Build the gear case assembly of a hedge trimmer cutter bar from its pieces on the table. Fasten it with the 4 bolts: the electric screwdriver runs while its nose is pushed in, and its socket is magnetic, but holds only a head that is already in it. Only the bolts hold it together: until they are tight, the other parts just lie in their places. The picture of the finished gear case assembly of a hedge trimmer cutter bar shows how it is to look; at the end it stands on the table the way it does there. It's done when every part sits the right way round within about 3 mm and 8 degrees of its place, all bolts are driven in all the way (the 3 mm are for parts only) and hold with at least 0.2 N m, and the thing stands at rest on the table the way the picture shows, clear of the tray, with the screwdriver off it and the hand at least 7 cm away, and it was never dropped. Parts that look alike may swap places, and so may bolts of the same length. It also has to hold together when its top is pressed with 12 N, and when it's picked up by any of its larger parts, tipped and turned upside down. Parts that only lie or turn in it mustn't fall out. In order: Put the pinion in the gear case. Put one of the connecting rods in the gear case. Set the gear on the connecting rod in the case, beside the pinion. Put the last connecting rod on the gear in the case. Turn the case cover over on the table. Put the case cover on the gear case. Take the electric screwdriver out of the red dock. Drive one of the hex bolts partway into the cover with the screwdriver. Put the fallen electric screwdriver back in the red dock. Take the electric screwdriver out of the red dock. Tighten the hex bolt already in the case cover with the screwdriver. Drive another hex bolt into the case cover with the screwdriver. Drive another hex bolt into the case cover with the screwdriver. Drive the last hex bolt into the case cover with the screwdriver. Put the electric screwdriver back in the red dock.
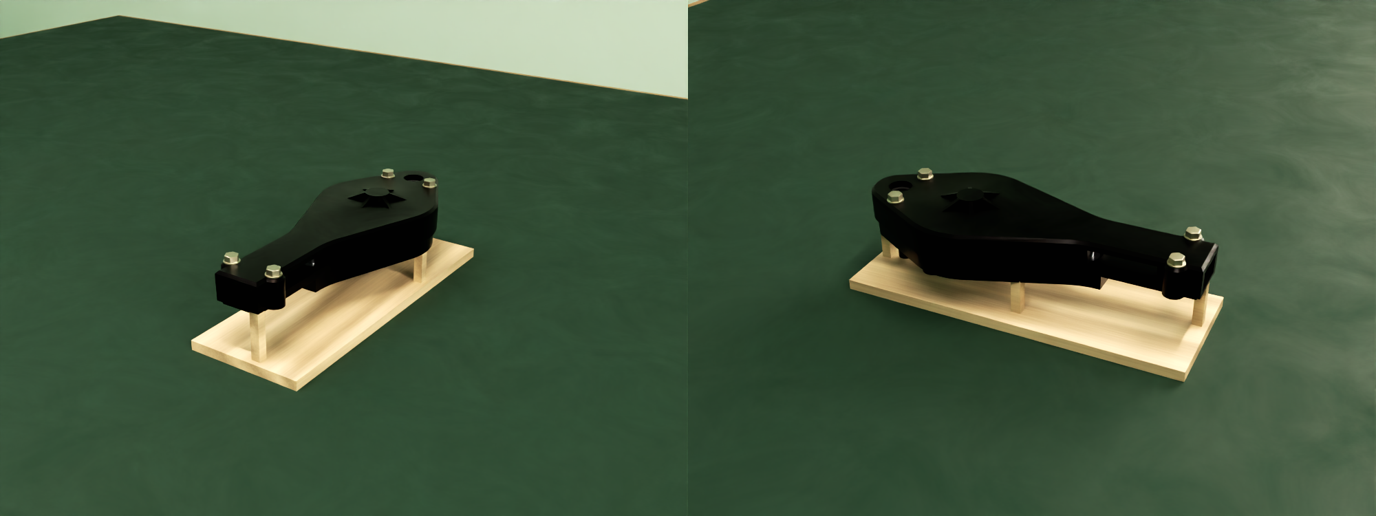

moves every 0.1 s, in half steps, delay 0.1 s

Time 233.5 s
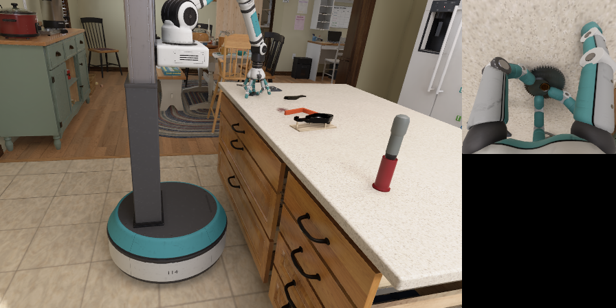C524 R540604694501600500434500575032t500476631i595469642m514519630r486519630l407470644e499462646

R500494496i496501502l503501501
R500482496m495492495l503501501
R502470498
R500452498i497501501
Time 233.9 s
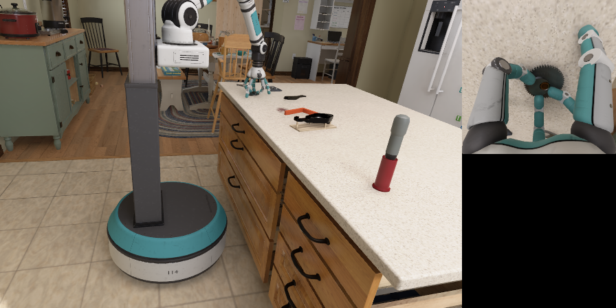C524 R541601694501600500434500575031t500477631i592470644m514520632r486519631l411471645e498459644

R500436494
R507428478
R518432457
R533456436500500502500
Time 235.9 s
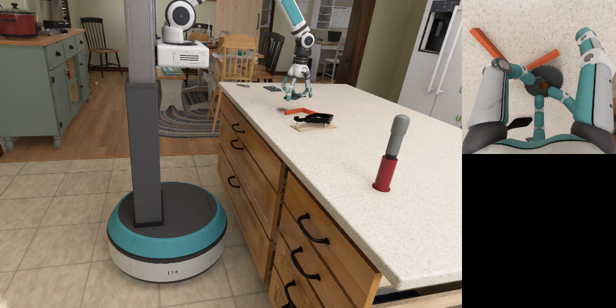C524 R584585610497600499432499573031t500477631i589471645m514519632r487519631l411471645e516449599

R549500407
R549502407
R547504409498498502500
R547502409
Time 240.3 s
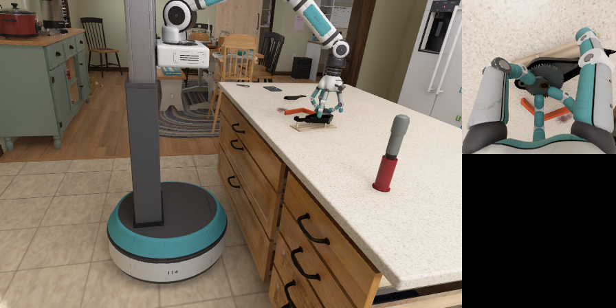C524 R606588571496600498431499573031t500477631i589471645m514519631r487519632l411471645e527465580

R498510506492500504500
R498514506494500504500
R500510502
R498504498r505495496
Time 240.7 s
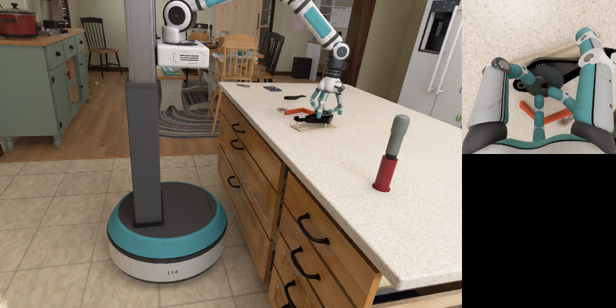C524 R606591572493600494431499573031t500477631i589471645m514519631r487519632l411471645e529468581

hold
hold
hold
Rm493491491
hold
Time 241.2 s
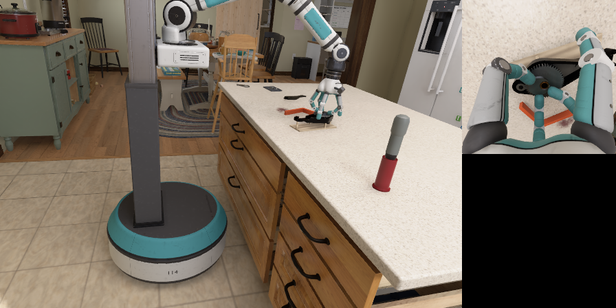C524 R606592571493600494431499573031t500477631i589471645m514519631r487519632l411471645e529468581

R498498498
R498500496500502500500
Rm494491492
R498498500
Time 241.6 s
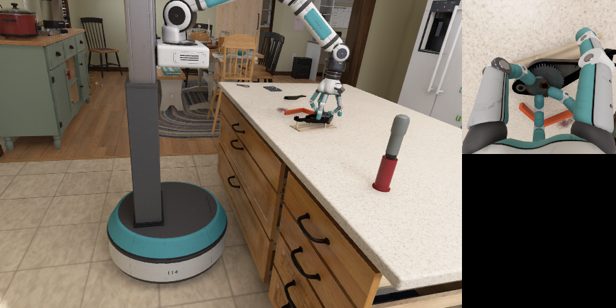C524 R606592571493600494432499573031t500477631i589471645m514519631r487519632l411471645e529468581

hold
R498498500
hold
R496498500
R496498498
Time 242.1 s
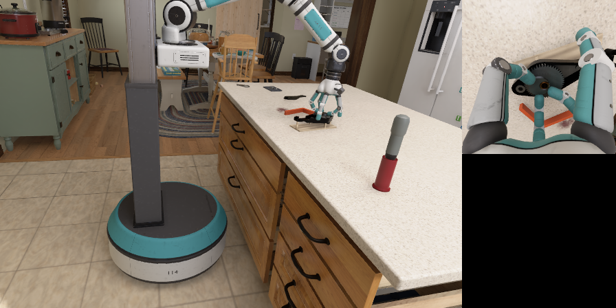C524 R605593571493600494432499573031t500477631i589471645m514519631r487519632l411471645e529468581

hold
R498498498
hold
R500498498
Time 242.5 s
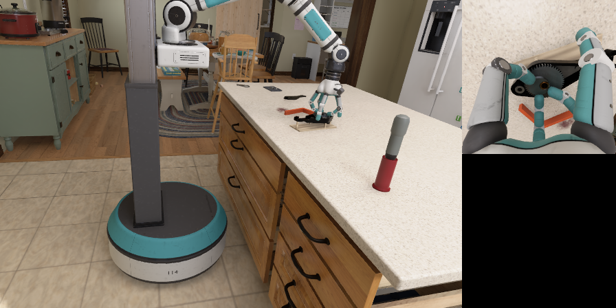C524 R605593571493600494432499573031t500477631i589471645m514519631r487519631l411471645e529468581

hold
R498498500
R498498502
hold
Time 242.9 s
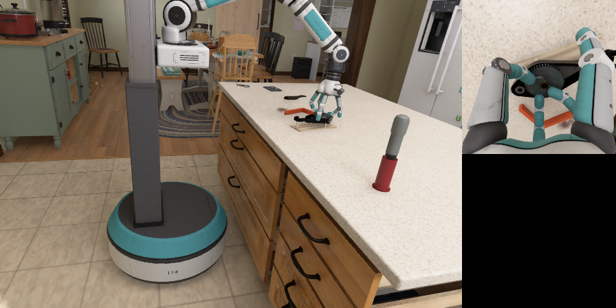C524 R605593571493600494432500573031t500477631i589471645m514519631r487519632l411471645e529469581

R496500500
hold
hold
Rm494491493
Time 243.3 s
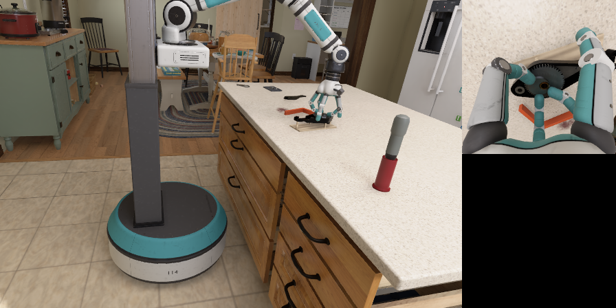C524 R605593571493600494432500573031t500477631i589471645m514519631r487519632l411471645e529469581

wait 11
Rr504494496
Rt500510493
hold
hold
hold
hold
hold
hold
hold
Rm495491494
hold
hold
hold
R496500500
hold
hold
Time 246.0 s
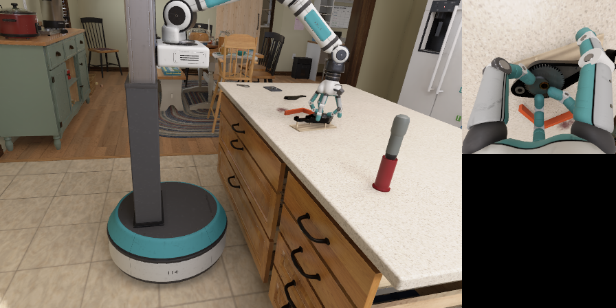C524 R605594571493600494432500573031t500477631i589471645m514519631r487519632l411471645e529469581

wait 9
R496496500
R496492498
R498490498
R498488500t500512492m494489493r506492495
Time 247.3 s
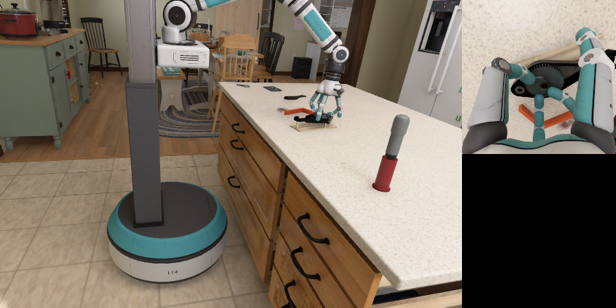C524 R605593571493600494432499573031t500477631i589471645m514519631r487519632l411471645e529468581

R498488500
R498490500m493489493
Rm493489492
hold
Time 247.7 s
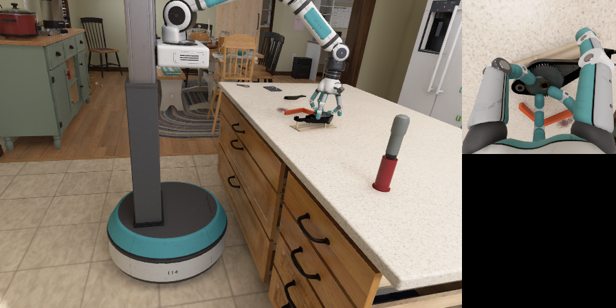C524 R605591571493600494432499573031t500477632i589471645m514519632r487519632l411471645e528467581

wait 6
Rr505491494
hold
R498496500506498500500m493489491
R500496500512498499500
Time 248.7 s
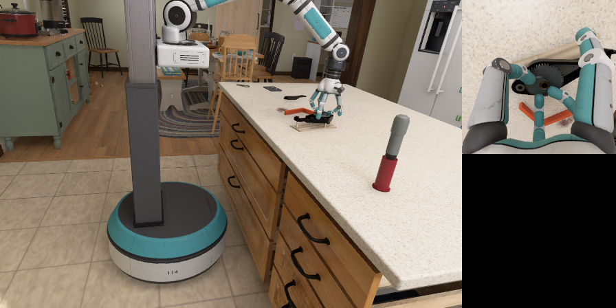C524 R605591571493600495432499573031t500477632i589471645m514519632r487519632l411471645e528467580

hold
hold
hold
hold
hold
